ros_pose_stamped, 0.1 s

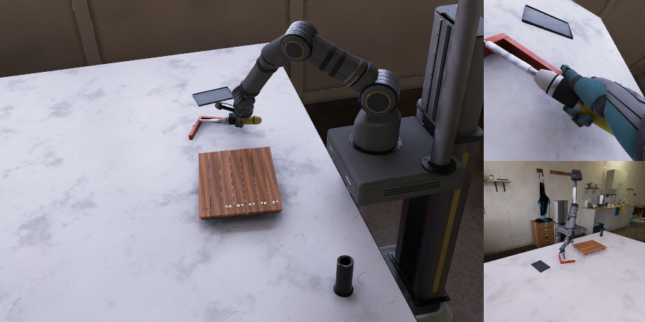R 420 -358 761, 28 1 -96, -44 -89 -14, 0, tips 57 80 65, 17 26 62, 4 23 52. Base. Camera 614 1220 1802, -10 -80 -59, -98 17 -6
pose: {position: {x: 0.4197, y: -0.3577, z: 0.7613}, orientation: {x: -0.962, y: 0.232, z: -0.138, w: 0.039}}
gripper: {position: 0.0000}
thumb: {thumb_x: 0.0565, thumb_y: 0.0799, thumb_z: 0.0655}
index: {index_x: 0.0174, index_y: 0.0260, index_z: 0.0621}
middle: {middle_x: 0.0040, middle_y: 0.0229, middle_z: 0.0520}
base: {forward: 0.0000, left: 0.0000, turn_left: 0.000}

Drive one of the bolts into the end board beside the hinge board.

pose: {position: {x: 0.4150, y: -0.3556, z: 0.7728}, orientation: {x: -0.962, y: 0.233, z: -0.136, w: 0.038}}
thumb: {thumb_x: 0.0545, thumb_y: 0.0803, thumb_z: 0.0666}
index: {index_x: 0.0179, index_y: 0.0247, index_z: 0.0572}
middle: {middle_x: 0.0044, middle_y: 0.0266, middle_z: 0.0489}
base: {forward: 0.0000, left: 0.0001, turn_left: 0.000}
